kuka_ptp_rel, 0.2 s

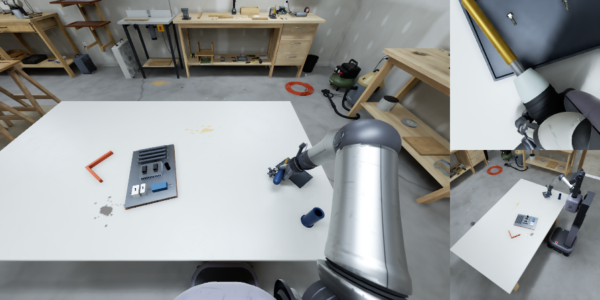R joints 116 18 -11 85 -129 45 -117, 527 -214 801, 45 80 -39, -35 -24 -90, 0, tips 13 55 98, 17 60 105, 4 32 101, -11 49 102. Torso joints 738. Base. Head 0 50. Camera 127 -1 1407, 65 0 -76, 0 -100 0

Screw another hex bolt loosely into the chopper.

PTP_REL {A1 0.12, A2 3.38, A3 2.02, A4 1.18, A5 2.03, A6 -0.84, A7 -3.66}
